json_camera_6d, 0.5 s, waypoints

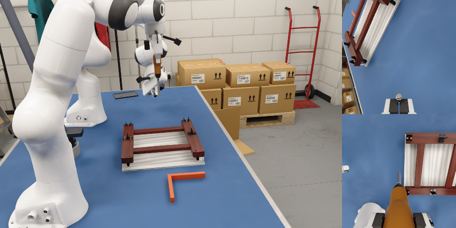R -59 -241 1315, 6 92 38, 11 38 -92, 35. L -83 -106 1613, 10 89 -44, -56 41 72, 2. Camera 618, -3 -92 -38
{"right": {"position": [-0.059, -0.241, 1.315], "rotation": [0.992, -0.099, 0.083, 0.115, 0.376, -0.920], "gripper": 0.035}, "left": {"position": [-0.083, -0.106, 1.613], "rotation": [-0.824, -0.175, -0.538, -0.558, 0.412, 0.720], "gripper": 0.002}}

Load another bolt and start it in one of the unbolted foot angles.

{"right": {"position": [-0.059, -0.242, 1.315], "rotation": [0.992, -0.099, 0.083, 0.115, 0.376, -0.919], "gripper": 0.000}, "left": {"position": [-0.067, -0.082, 1.500], "rotation": [-0.430, -0.558, -0.710, -0.896, 0.360, 0.261], "gripper": 0.000}}
